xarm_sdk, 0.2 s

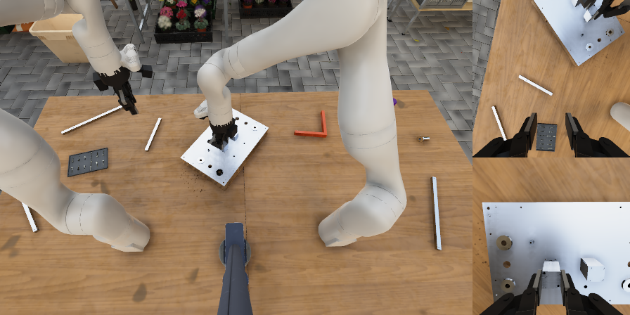R 367 35 103, 0 0 -100, 81 -59 0, 26. L 410 310 266, 0 0 -100, -95 -31 0, 43. Camera -94 -2 808, 49 -1 -87, -2 -100 0
right.set_servo_cartesian([367.2, 35.2, 103.5, 180.0, 0.2, 54.0])
right.set_gripper_position(255)
left.set_servo_cartesian([409.7, 310.1, 266.3, -179.8, -0.1, -71.9])
left.set_gripper_position(424)

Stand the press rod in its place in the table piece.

right.set_servo_cartesian([367.5, 35.0, 99.5, 181.1, 0.3, 54.0])
right.set_gripper_position(0)
